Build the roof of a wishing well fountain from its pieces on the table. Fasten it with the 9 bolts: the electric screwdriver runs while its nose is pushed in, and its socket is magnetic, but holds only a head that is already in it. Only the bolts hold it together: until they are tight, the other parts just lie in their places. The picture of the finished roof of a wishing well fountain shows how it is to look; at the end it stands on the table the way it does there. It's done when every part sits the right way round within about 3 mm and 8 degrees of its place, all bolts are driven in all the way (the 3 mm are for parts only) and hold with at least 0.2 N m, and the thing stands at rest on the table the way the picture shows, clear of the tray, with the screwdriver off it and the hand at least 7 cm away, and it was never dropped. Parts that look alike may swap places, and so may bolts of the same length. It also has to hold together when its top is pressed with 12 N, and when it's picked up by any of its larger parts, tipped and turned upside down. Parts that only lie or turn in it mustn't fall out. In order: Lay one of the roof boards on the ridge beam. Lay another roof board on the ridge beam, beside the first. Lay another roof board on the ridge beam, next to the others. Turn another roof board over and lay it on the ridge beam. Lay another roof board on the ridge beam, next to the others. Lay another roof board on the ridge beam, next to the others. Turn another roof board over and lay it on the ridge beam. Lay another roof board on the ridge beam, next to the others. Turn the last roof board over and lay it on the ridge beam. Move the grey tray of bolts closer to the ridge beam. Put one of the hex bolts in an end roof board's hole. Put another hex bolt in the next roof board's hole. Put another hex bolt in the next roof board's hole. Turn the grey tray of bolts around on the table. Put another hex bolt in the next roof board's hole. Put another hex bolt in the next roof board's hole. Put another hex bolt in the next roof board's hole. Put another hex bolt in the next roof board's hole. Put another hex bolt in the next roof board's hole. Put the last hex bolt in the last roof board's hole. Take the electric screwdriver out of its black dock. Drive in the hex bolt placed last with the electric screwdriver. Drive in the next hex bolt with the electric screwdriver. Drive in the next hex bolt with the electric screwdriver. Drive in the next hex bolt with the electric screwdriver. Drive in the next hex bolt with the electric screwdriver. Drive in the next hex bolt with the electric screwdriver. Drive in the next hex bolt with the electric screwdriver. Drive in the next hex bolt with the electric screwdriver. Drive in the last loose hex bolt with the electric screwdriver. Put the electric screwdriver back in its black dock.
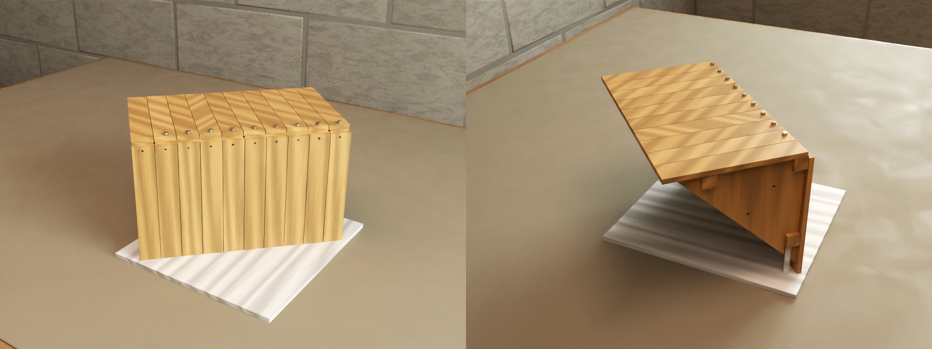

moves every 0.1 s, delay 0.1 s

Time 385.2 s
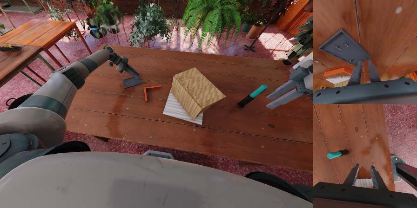C559 R627600311500600500449500414044e664542235 L462655414567574494509500600024e398587337

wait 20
L500500499500500500488
L500502499500498500500
L500503499500496500500
L499504499500494500500e494501497
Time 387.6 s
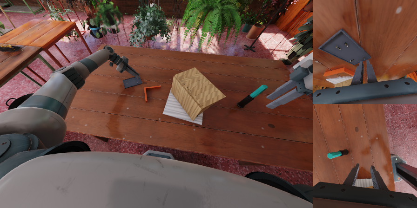C559 R627600311500600500449500414044e664542235 L463655414567574494509500600012e398587337

L499504499500495500500
L500505499
L500505500
L500504500
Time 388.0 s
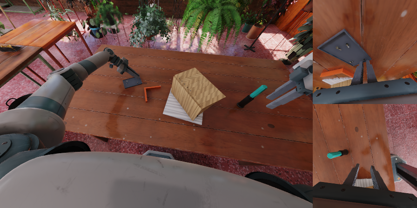C559 R627600311500600500449500414044e664542235 L463658414567574498503500600012e396588336

L500503499
L500502499
hold
L499501499
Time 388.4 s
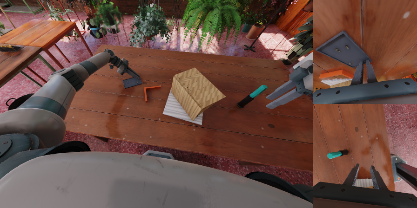C559 R627600311500600500449500414044e664542235 L463659415567574498503500600012e396589336

L499501499
L499502499
L499499499
hold
hold
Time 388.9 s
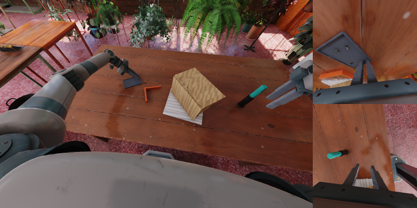C559 R627600311500600500449500414044e664542235 L463659415567574498503500600012e396589336

hold
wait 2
L500499499500500500488
hold
L500500499
